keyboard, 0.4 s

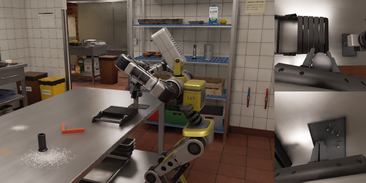R -9 638 2105, 2 100 0, 35 0 94, 2. L -31 479 1919, -36 90 24, 56 0 83, 34. Base. Camera 653, 0 24 97, 100 1 0

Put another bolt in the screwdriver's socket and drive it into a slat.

R> x2 L> a1 w3 x10
